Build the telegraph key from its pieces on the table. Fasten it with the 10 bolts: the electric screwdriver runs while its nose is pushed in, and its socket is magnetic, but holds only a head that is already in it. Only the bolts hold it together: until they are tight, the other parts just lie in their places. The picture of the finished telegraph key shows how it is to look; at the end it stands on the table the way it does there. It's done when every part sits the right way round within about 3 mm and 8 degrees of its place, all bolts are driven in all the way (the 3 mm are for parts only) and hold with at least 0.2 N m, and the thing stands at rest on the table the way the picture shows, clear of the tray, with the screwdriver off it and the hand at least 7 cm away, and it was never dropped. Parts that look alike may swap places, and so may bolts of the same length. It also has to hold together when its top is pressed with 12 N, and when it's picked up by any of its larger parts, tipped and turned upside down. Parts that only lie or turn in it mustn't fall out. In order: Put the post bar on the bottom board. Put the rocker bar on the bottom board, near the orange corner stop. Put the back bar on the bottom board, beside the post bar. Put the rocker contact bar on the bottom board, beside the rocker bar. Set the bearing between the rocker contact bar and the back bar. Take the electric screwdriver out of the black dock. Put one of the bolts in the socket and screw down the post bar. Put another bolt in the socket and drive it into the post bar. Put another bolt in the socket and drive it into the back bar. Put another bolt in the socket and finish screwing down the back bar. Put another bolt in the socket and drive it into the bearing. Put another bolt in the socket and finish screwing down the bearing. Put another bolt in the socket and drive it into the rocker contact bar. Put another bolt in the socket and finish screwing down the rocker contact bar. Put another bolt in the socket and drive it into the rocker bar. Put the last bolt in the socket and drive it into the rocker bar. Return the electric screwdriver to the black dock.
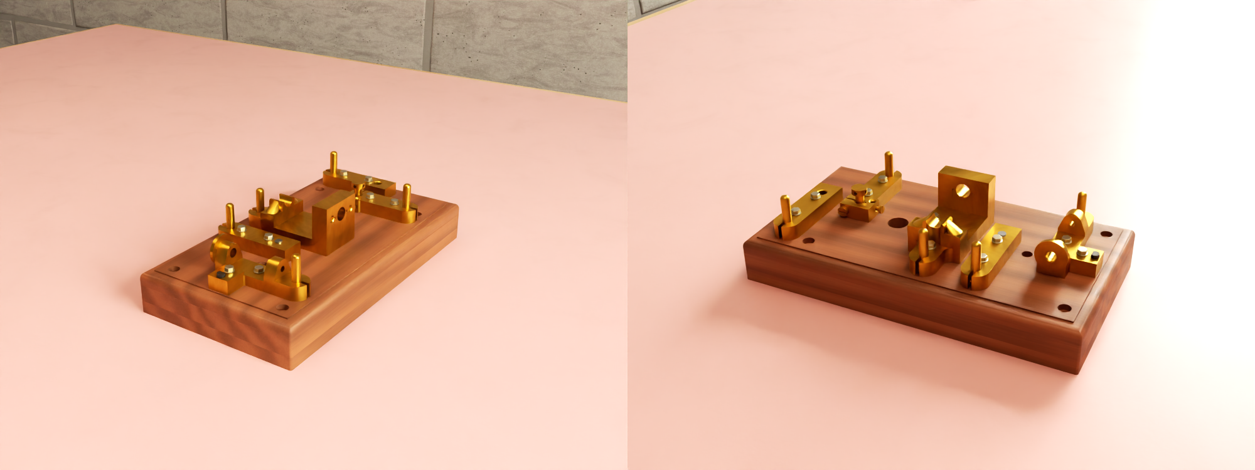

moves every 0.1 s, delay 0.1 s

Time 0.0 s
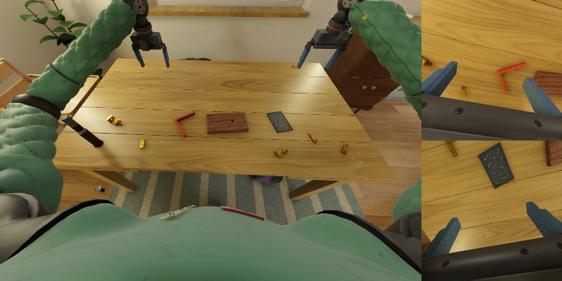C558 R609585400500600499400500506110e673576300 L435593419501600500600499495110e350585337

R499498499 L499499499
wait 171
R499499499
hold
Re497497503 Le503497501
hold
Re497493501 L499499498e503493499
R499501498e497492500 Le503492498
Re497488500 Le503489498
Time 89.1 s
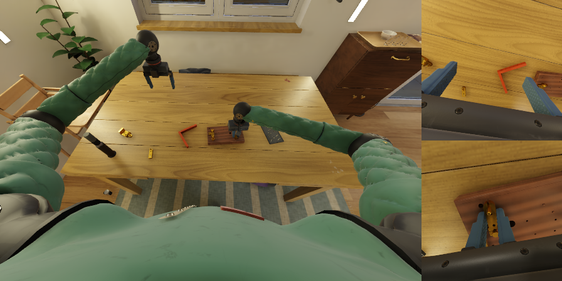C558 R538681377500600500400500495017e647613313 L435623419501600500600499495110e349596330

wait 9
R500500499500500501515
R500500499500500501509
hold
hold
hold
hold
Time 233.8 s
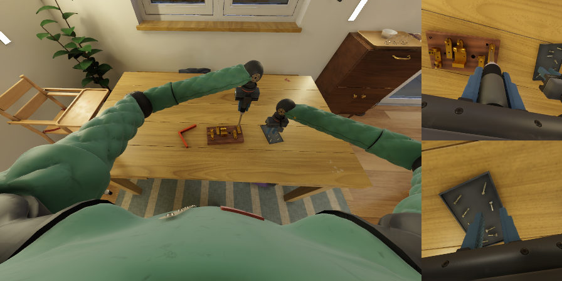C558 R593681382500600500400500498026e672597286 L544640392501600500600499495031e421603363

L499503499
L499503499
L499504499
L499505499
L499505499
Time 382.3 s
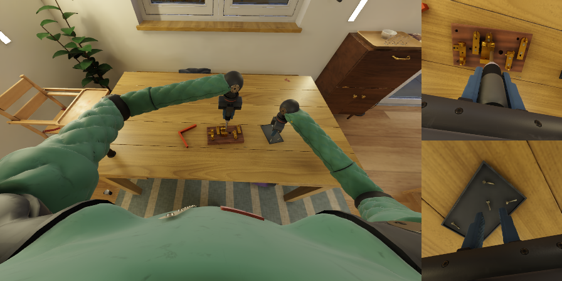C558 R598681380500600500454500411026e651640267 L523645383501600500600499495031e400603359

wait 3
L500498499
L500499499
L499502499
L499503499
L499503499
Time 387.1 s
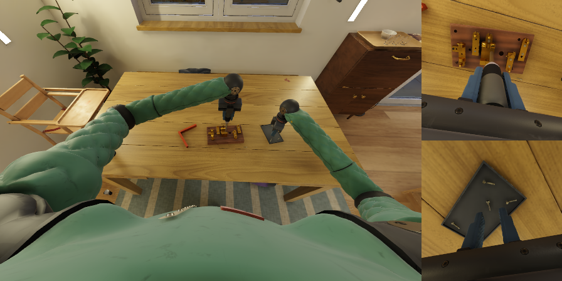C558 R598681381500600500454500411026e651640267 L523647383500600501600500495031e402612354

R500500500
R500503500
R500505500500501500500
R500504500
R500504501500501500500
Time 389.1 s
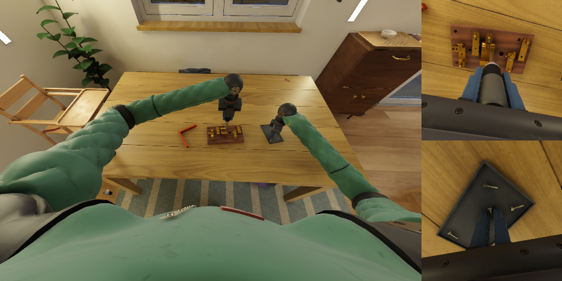C558 R598688381500600500452500412009e649642266 L523647383500600501600500495031e402612354

R500498499500500500491
hold
hold
hold
hold
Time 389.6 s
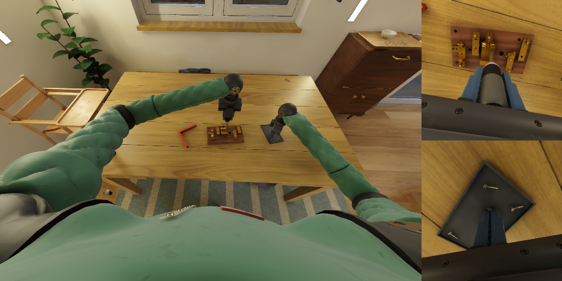C558 R599688381500600500452499412002e649642266 L523647383500600501600500495031e402612354

hold
hold
hold
hold
hold
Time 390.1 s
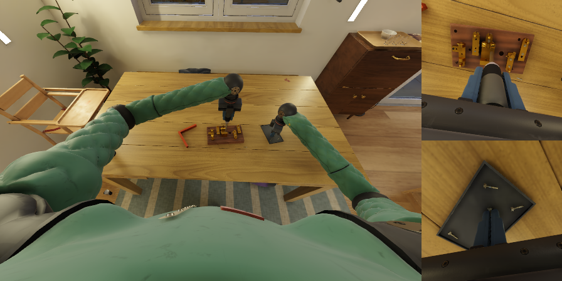C558 R599688381500600500452499412002e649642266 L523647383500600501600500495031e402612354

hold
hold
hold
hold
hold
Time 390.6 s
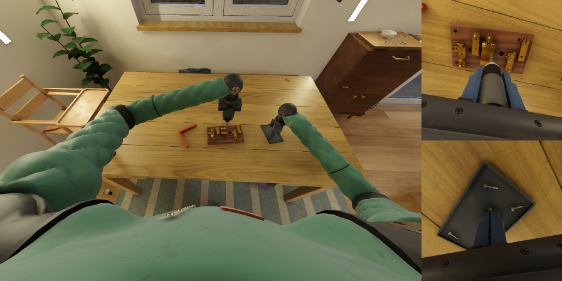C558 R599688381500600500452499412002e649642266 L523647383500600501600500495031e402612354

hold
L500503498
hold
hold
hold
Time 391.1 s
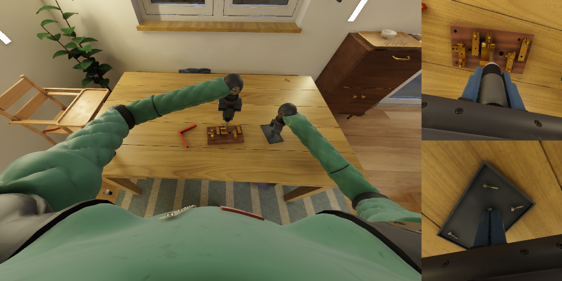C558 R599688381500600500452499412002e649642266 L523647383500600501600500495031e402612355

hold
Le507516492
hold
R499499499 L499502498
L499500499e500493505
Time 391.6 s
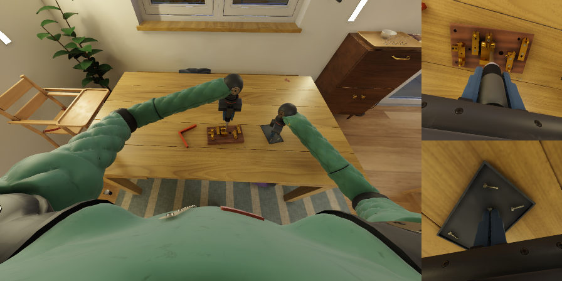C558 R599688381500600500452499412002e649642266 L523647383500600501600500495031e403616353

L499498499e499488508
L499497499e499487507
hold
hold
L500501498
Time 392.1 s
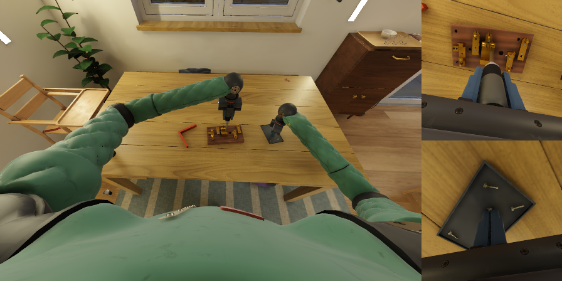C558 R599688381500600499452499412002e649642266 L523647383501600501600499495031e401611355

L500503498
L500504499
L499504499
L499504499
hold
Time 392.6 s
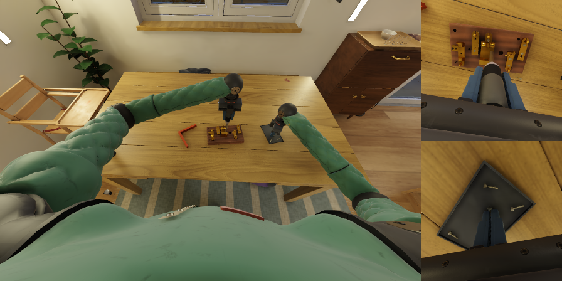C558 R599688381500600500452499412002e649642266 L523648383500600500600500495031e402611355

hold
hold
hold
hold
hold
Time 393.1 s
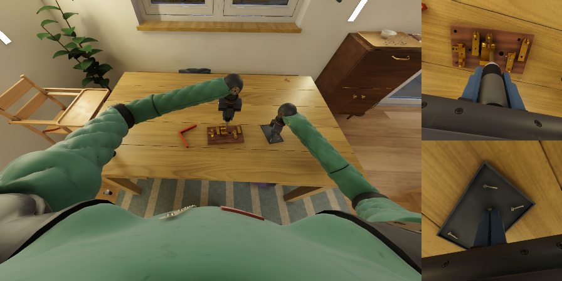C558 R599688381500600499452499412002e649642267 L523648383500600501600500495031e402611355

hold
hold
hold
L500502499
L500500499
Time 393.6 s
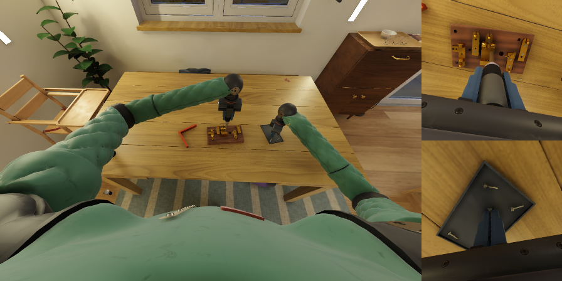C558 R599688381500600500452499412002e649642267 L523647384500600501600500495031e402611355

L500498498
L500497498
hold
L499498499
L499499498
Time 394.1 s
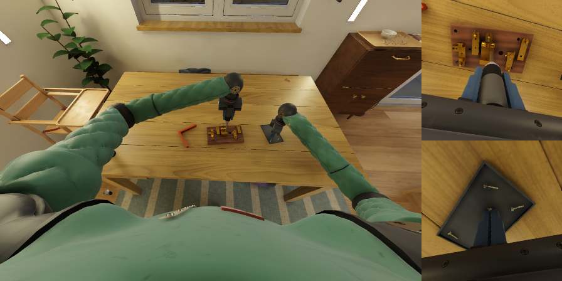C558 R599688381500600499452499412002e649642266 L523646383500600500600500495031e402611355

L499501498
L499503498
L499504499
L499504498
hold
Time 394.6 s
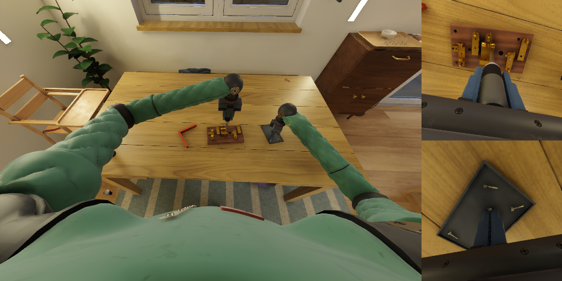C558 R599688381500600500452499412002e649642266 L523647383501600501600499495031e401612355

hold
hold
L500502499
hold
hold
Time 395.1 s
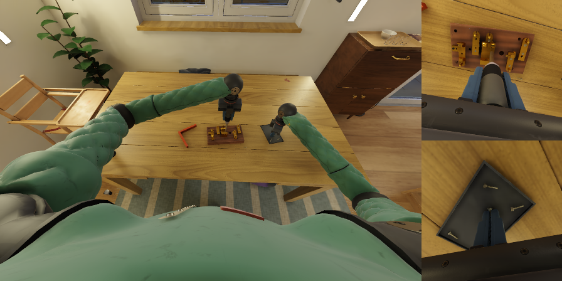C558 R599688381500600499452499412002e649642267 L523647383500600501600500495031e402612355

hold
hold
hold
hold
L499499499
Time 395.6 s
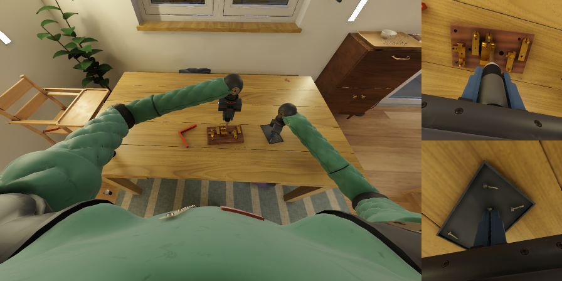C558 R599688381500600500452499412002e649642267 L523648383500600501600500495031e402612355

L499497499
L500497499
hold
hold
hold
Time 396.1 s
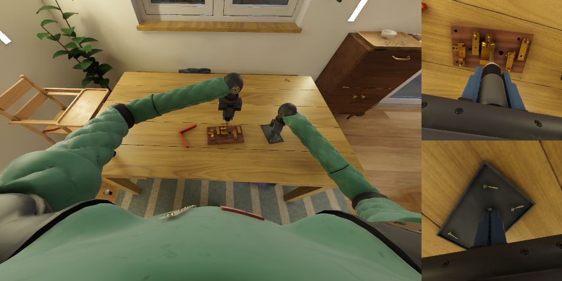C558 R599688381500600500452499412002e649642266 L523647383501600501600499495031e402611355

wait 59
R499497499 L499498499
R499491499 L499495499500500500500
R498484499500497499500 L499490499e502490506
R497480497500489498500 L499482499e500478512
R495481494499478496500 L500475496500500497500e495475511
R493484491499467494500 L505470488500500486500
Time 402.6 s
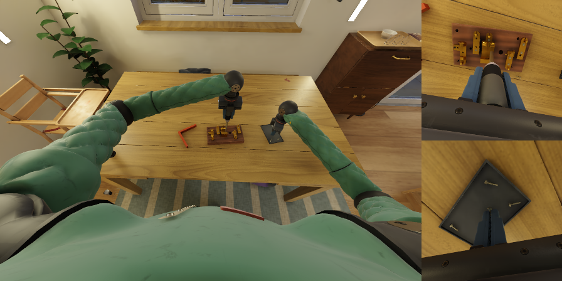C558 R598682380502600500463500407002e652637268 L523642383501600501600499495031e400604358

R491487491499459492500 L510469478499500474500
R490488491500456491500 L514474467498500464500e463536466
R489487492501456492500 L517481462498500459500
R490488493503457493500 L519489465499500462500
R490489493504456493500 L519495472499500470500
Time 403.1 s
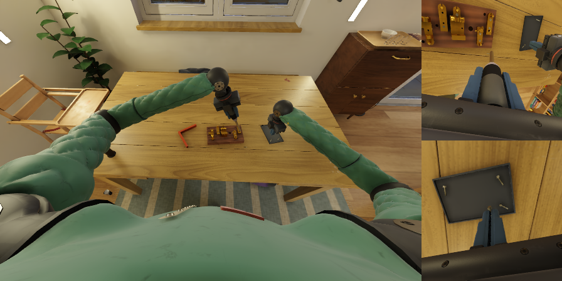C558 R594675376516598509546501411002e662625272 L532629367559581498581441496030e383621340

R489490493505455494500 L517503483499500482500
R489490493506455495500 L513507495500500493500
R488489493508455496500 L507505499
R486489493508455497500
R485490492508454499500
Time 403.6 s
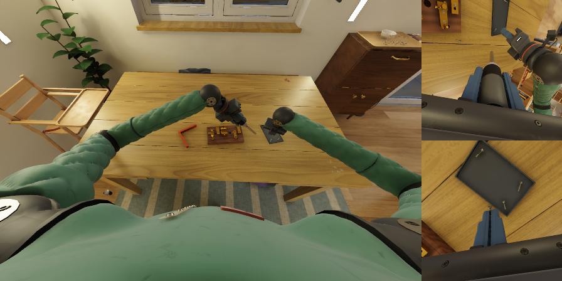C558 R588671374510595530595500468002e672612268 L538631363571571497571429497031e382630334

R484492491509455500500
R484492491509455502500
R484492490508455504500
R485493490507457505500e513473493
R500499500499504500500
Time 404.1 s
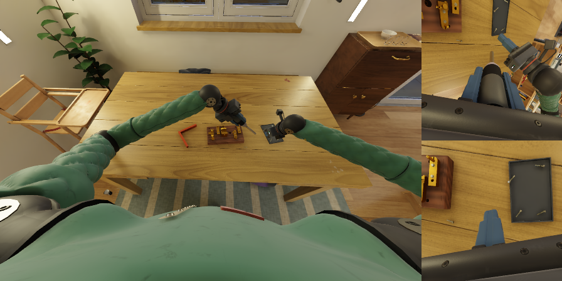C558 R580667370477589540587500549000e681597260 L537631363571571497571429497031e382630334

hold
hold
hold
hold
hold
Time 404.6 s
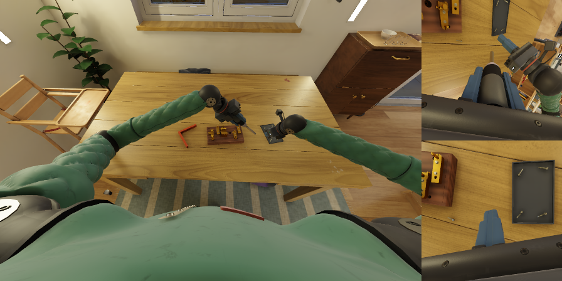C558 R581668371483590540592501539000e680600261 L537631363571571497571429497031e382630334

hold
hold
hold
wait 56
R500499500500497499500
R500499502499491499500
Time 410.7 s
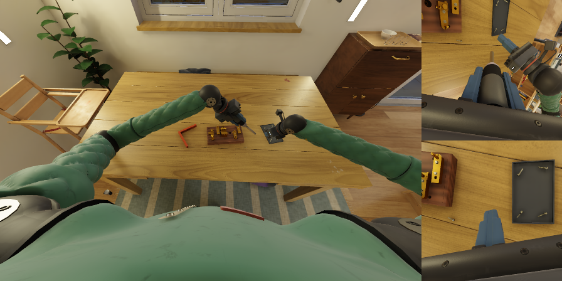C558 R581668371482590540592500540000e679600262 L537631363571571497571429497031e382630334

R501500506497481498514
R501502510495470496507
R503503514495462495509
R504503515495459494500
R505502515496457493507
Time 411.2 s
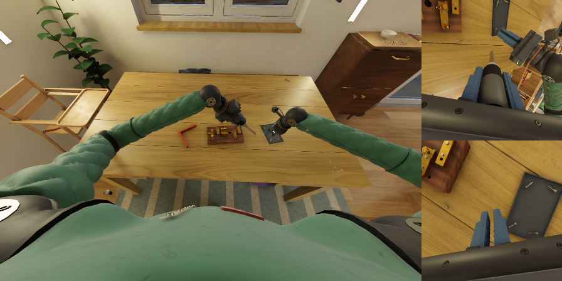C558 R583670377473594522562500578008e678598271 L537631363571571497571429497031e382630334

R506503515497456492500
R507503515498457491503
R508503516500455491500
R507503517501456491504
R507503518502455491500
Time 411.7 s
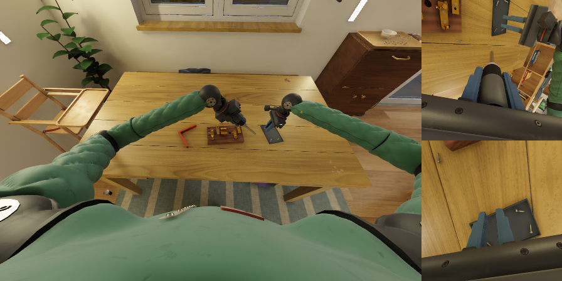C558 R586672385480598497485500599020e671599287 L537631363571571497571429497031e382630333

R508502519504455492504
R508502519505456493500
R508505519506457493500
R506509518507462495500
R504513513505472497500
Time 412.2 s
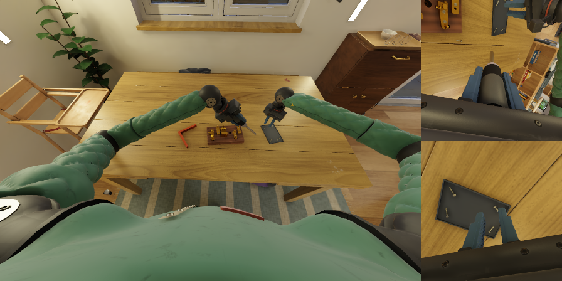C558 R590675395497600496418500557023e667597297 L538631363571571497571429497031e382630333

R501514506503485498500
R499512502501495499506
hold
hold
R499498499501500500497
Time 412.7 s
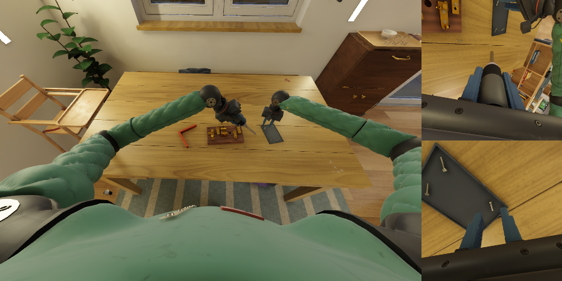C558 R591681398499600499409500540029e665599298 L537631363571571497571429497031e382630333

hold
hold
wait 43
R500499498500500500483
R500502498
R499504498500499499500
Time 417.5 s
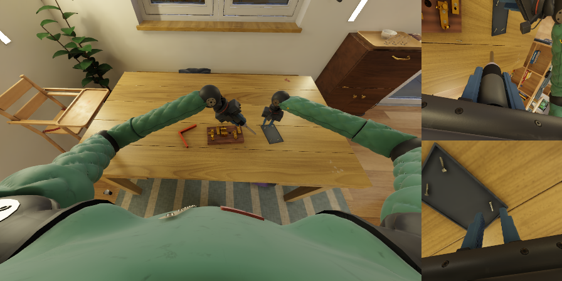C558 R591682398499600500408499540014e665599298 L538631363571571497571429497031e382630333

R499504499500498499500
R499503499
R499503499500499500500
R499503498
R499503498
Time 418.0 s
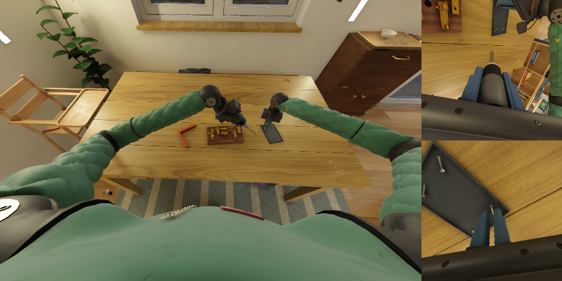C558 R591685398500600499408500538009e665600298 L538631363571571497571429497031e382630333

R499504499
R499504500
R500504499
R500503499
R499502499
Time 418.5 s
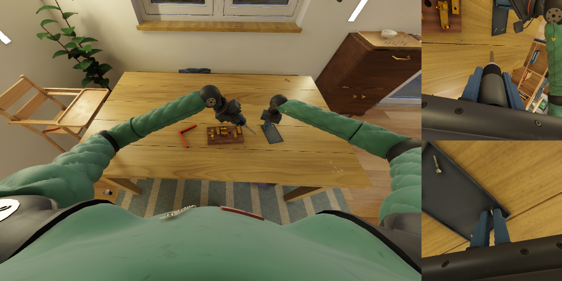C558 R591688398500600499408500538009e664601298 L538631363571571497571429497031e382630333

R498501499
R499501499
R499498499
hold
hold
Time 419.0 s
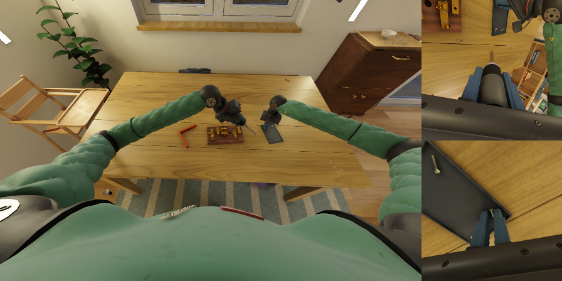C558 R591688398500600499408500538009e664601298 L538631363571571497571429497031e382630333

hold
hold
hold
R499498499500500500491
hold
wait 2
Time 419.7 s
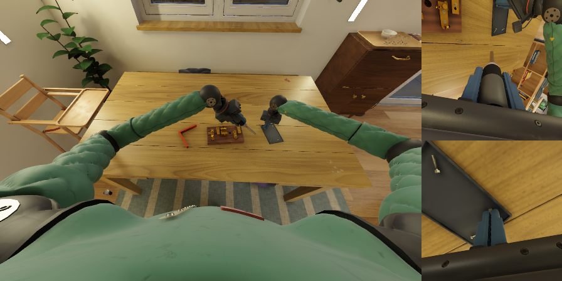C558 R591688398500600499408500538002e664601298 L538631363571571497571429497031e382630333

hold
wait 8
R498493499
R498487499
R496481495498504501500
R494478488495510502500
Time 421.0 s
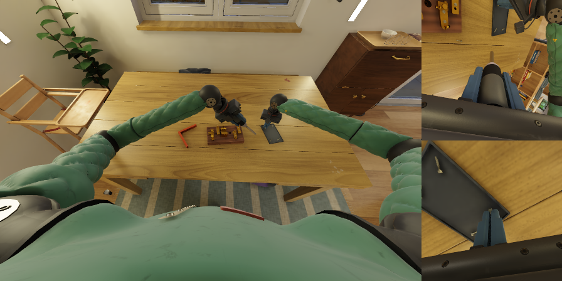C558 R590683396499600497409500542002e665600298 L538631363571571497571429497031e382630333

R489475477491519505500
R482474466487529509500
R479475459485536513500
R478477456485537515500
R476478457487538518500
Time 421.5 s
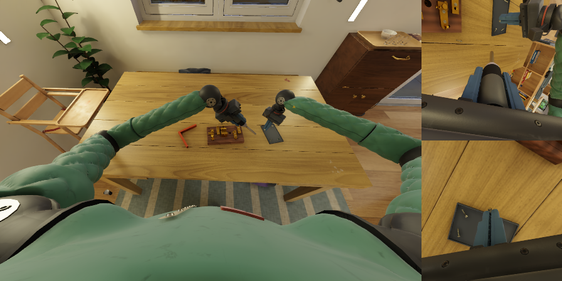C558 R582671380476596483442500581002e671599288 L538631363571571497571429497031e382630333

R475481459490539519500
R475484461493539520500
R476485464496536520500
R480486475498525515500
R485488488500513508500
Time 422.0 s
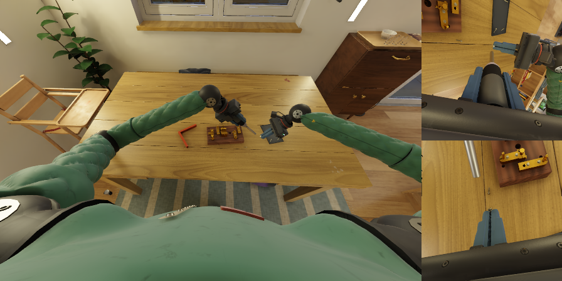C558 R570663363440580500501500600002e681594266 L537631363571571497571429497031e382630334

R489492497
R495497499500501501500
hold
hold
hold
